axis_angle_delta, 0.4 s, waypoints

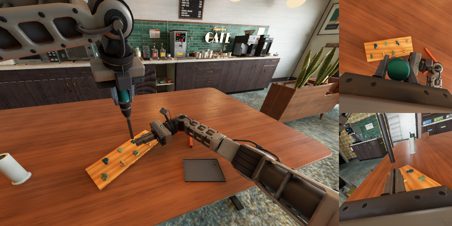R 487 42 98, -34 94 -9, 94 34 -1, 2. L 484 63 282, 39 13 -91, 34 -94 1, 32. Base. Head -10 31. Camera 129 -16 430, 85 -15 -51, -18 -98 0

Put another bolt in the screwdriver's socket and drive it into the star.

right position: -0.2 0.9 1.0; gripper: 0.5
left position: 0.0 0.0 0.1; rotation: 0.59 -0.80 0.14 0.1; gripper: 2.3
base: 0.0 0.0 0.0
